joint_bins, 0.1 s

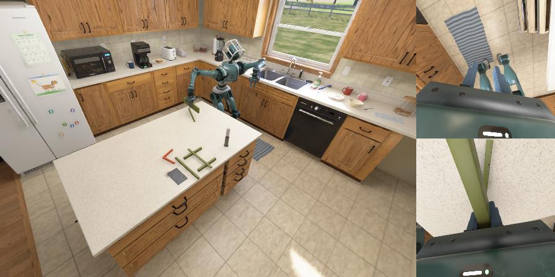R joints 67 122 -93 76 108 -71 -40, 93 -731 127, 1 0 -100, -14 -99 0, 17. L joints 114 9 -98 86 114 -88 40, 429 -30 282, 0 0 -100, -57 -82 0, 34. Torso joints 353. Base. Camera 1525 -1949 1183, -53 57 -63, 71 71 4

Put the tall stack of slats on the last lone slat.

127 132 126 120 131 125 134 1 128 128 128 128 128 128 128 79 128 128 128 128
